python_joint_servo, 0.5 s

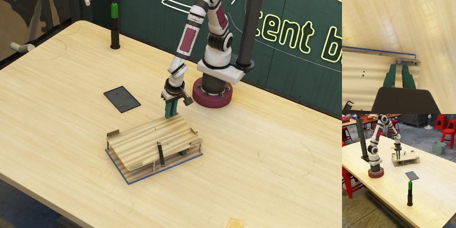R joints 1 23 125 -23 44 114, 297 -37 93, -10 -13 -99, -90 44 3, 12. Camera 1498 624 1301, -66 -36 -66, -52 85 5
arm.servo_j([0.018, 0.406, 2.176, -0.409, 0.771, 1.983])
arm.gripper.move(0.012)

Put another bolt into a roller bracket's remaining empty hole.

arm.servo_j([0.107, 0.371, 2.101, -0.472, 0.948, 1.972])
